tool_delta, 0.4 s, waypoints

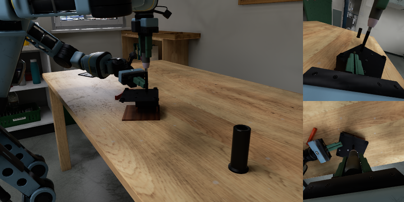R -24 124 929, 0 100 0, 49 0 -87, 35. L -34 259 1000, 55 19 -81, -83 -1 -56, 2. Base. Camera 356, -1 31 95, 100 2 0

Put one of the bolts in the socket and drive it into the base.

R500500499500500500465 L489500510500501501498
